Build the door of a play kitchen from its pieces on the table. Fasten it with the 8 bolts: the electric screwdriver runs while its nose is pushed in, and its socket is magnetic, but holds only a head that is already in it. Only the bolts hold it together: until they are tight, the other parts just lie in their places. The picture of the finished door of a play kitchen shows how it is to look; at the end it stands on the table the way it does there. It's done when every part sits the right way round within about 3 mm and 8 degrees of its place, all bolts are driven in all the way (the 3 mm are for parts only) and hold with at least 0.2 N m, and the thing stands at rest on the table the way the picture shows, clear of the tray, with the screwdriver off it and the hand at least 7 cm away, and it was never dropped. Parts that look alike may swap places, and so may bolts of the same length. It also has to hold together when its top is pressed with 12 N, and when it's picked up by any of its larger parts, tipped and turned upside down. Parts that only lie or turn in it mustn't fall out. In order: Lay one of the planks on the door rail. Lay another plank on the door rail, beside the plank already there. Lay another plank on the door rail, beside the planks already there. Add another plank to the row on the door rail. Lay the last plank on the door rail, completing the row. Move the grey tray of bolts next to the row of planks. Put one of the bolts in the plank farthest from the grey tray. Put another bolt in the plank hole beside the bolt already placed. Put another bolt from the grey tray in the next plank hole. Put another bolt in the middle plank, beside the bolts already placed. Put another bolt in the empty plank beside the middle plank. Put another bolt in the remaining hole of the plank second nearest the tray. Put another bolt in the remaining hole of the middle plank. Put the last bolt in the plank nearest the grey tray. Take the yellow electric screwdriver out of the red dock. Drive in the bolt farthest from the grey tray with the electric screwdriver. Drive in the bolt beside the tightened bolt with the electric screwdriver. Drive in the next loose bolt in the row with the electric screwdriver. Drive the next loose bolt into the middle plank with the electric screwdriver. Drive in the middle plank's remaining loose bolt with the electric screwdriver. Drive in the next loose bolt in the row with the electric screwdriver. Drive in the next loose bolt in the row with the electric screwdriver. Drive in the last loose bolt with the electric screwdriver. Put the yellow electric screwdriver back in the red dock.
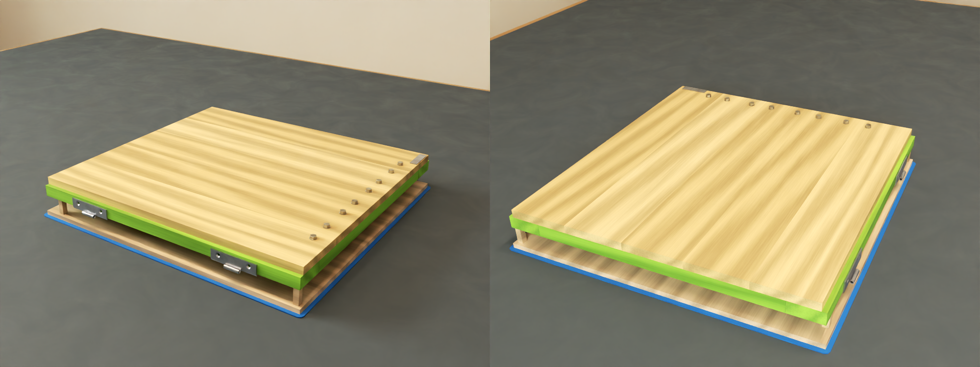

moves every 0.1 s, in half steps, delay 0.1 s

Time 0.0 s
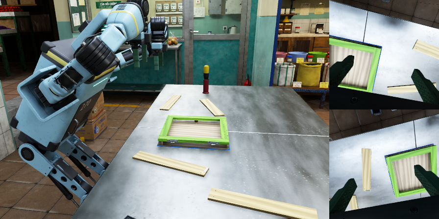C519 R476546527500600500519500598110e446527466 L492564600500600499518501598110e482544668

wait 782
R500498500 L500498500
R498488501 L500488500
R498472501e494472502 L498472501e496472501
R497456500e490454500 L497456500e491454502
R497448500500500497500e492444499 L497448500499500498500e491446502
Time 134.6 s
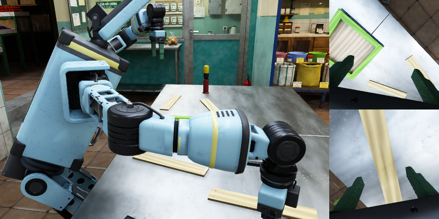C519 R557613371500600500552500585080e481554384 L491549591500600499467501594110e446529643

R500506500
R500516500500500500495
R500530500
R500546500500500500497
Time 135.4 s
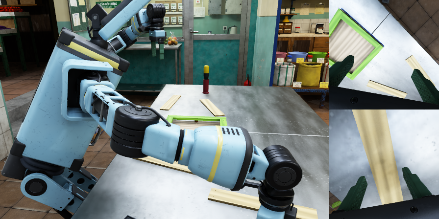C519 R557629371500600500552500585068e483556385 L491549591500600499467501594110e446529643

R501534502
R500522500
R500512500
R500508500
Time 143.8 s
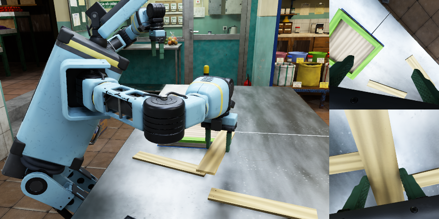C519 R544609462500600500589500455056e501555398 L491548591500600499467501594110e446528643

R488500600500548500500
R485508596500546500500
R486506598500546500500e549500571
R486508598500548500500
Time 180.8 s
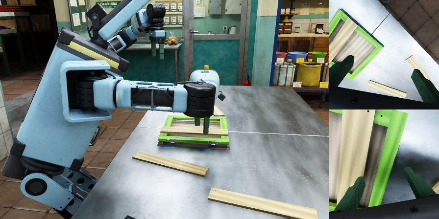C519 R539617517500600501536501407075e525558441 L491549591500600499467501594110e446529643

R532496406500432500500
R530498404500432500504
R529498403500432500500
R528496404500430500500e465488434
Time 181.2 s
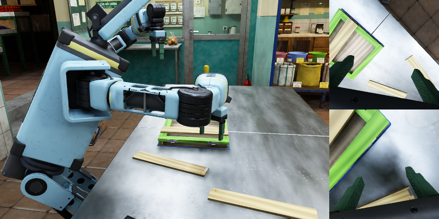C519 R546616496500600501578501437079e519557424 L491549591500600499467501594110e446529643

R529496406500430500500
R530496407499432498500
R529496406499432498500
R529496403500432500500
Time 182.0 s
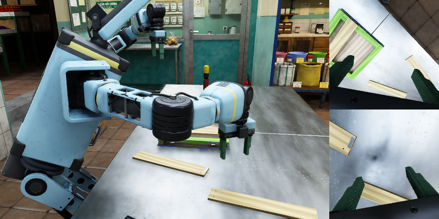C519 R559614454499600501594500535079e504555401 L491549591500600499467501594110e446529643

R528496404499430498500
R529496406499432498500e481492482
R527498417500440500500
R524496429500448500500
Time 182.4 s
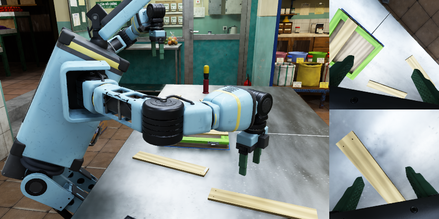C519 R565614433500600500564500577079e498555396 L491549591500600499467501594110e446529643

R516498448499462498500
R510500467499476498500
R506498485500488500500
hold
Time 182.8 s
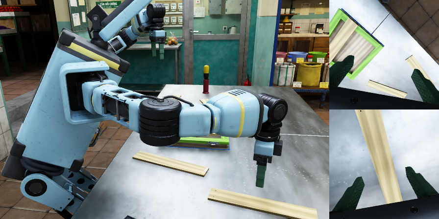C519 R569613421500600500539500592079e497555395 L491549590500600499467501594110e446529643

R500500500
hold
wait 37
R500504500500500500496
R500512500
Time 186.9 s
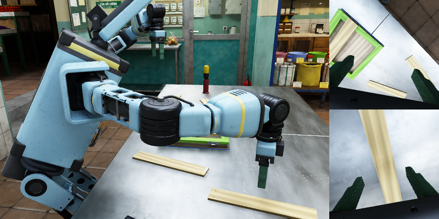C519 R570613421500600501538500593079e497555395 L491549591500600499467501594110e446529643

R500526500499500498492
R500542500
R500556500500500500497
R500566500
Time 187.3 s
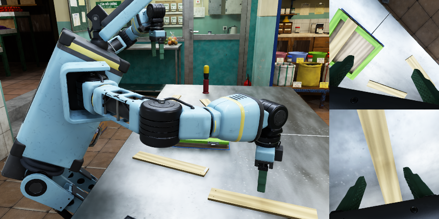C519 R570618421500600500538500593071e497556395 L491549591500600499467501594110e446529643

R500564500
R500552500
R500538500
R500524500
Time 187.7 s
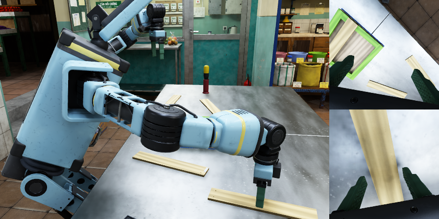C519 R570632421500600500538500593068e499560396 L491549591500600499467501594110e446529643

R500514500
R500508500
R500504500
R500502500
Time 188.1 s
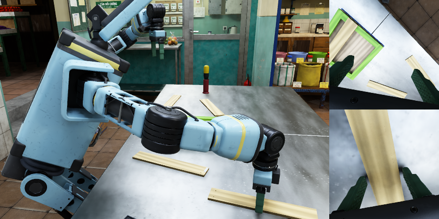C519 R570636421500600500538500593068e499561397 L491549591500600499467501594110e446529643

hold
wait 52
R500500500500500500460
R500500500500500500460
R500500500500500500460
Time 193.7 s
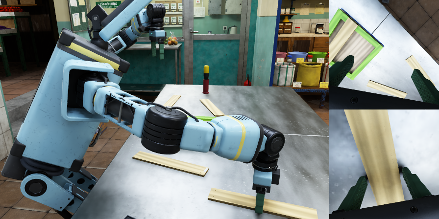C519 R570636421500600500538500593060e499561397 L491549591500600499467501594110e446529643

R500500500500500500460
R500500500500500500490
R500498500500500500490 L498504504500496500500
R500494500500500500490 L493510510500490500500e483494510
R500484500 L486520521500480500500e463488521
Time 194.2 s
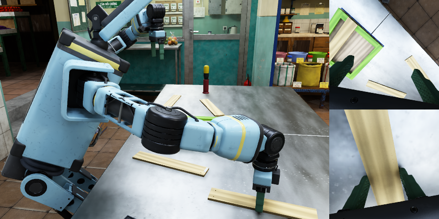C519 R570636421500600500538500593056e499561397 L491550591500600499465501594110e446529643

R500474500 L477532532500470500500e444488529
R498460504498502501500 L471544544500462500500e437502535
R497448512500506500500 L467550553500454500500
R493446528500516500500 L464554555500450500500
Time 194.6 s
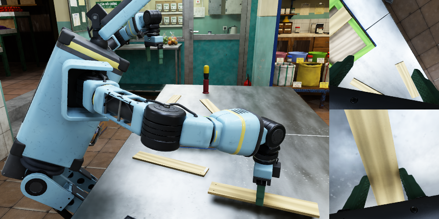C519 R570629421500600500539500592056e499559396 L485557599500600500443500582110e435528649

R490450543498528501500 L462554556500448500500
R485458559498538501500 L464550552500452500500
R480466573497546500500 L469546546500458500500
R479472581499550498500 L477534535500468500500
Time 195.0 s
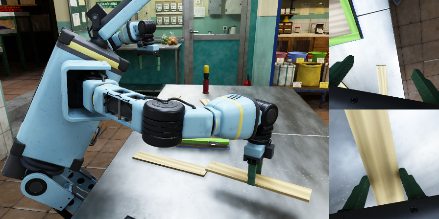C519 R567619432500600499559501580056e499556396 L477569611500600499417501555110e421535656

R478476584500552500500e522490519 L485522524500480500500
R479480581498552501500 L491512512500490500500e482502503
R480480583498552501500 L496504505
R481482584500552500500
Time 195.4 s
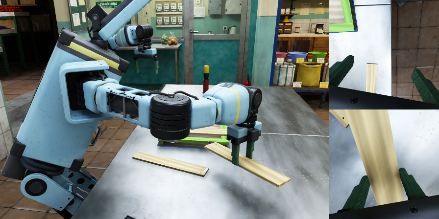C519 R562613450500600497586501551056e503554400 L474573615501600499410501543110e414539658

R477488582500552500500
R478484584499552498500
R478484584499552498500
R480486583499552498500
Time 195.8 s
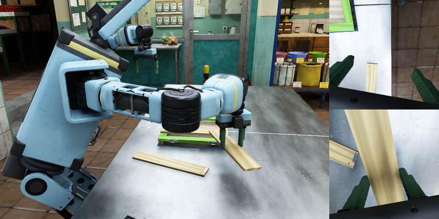C519 R557610469499600497599501514056e510553408 L474573615501600499410501543110e414539658

R478490584499552498500
R478494584499552498500
R479496581499552498500
R479496581499554498500
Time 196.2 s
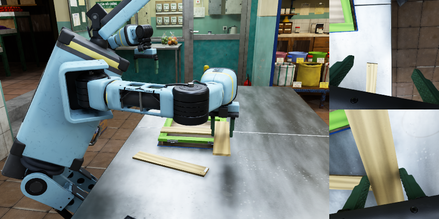C519 R552608487499600496597500475056e517553419 L474573615501600499410501544110e414539658

R480498583499554498500
R480502583499552498500e525496566
R477504582499552498500
R478504584499552496500
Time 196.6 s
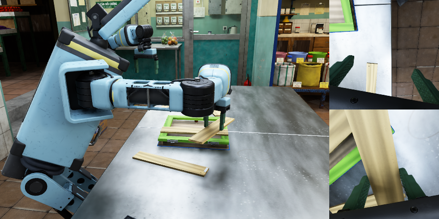C519 R547608505498600495579498439056e522553433 L474573615501600499410501544110e414539658

R480506583499552496500
R480508583499552498500
R479512581499552498500
R479514581498552497500
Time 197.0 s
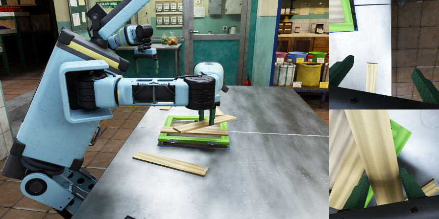C519 R542610523498600494549496413056e526554449 L474573615501600499410501544110e414539658

R478516584499552496500e501502582
R478518584499552496500
R479520581499552496500
R481526572498546497500
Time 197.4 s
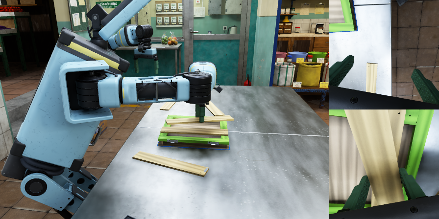C519 R538614542498600494511494401056e526555467 L474573615501600499410501544110e414539658

R485530559498536497500
R489530541500526497500
R494530525502516499500
R497524510
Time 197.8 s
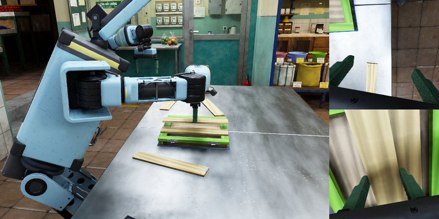C519 R534621553498600493485493401056e523559480 L474573615501600499410501544110e414539658

R500514503
R500506500
hold
hold
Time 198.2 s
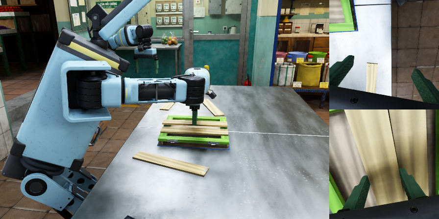C519 R534623554498600493484493401056e523561482 L474573615501600499410501544110e414539658

R500500500499502498500
hold
R500500500500500500500
hold
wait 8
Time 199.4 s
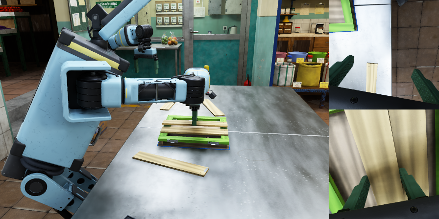C519 R534623554499600493484493402056e523561482 L474573615501600499410501544110e414539658

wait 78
R500500500
R502504499498500501500
R502506499
R500508500
R500508500
R502508499
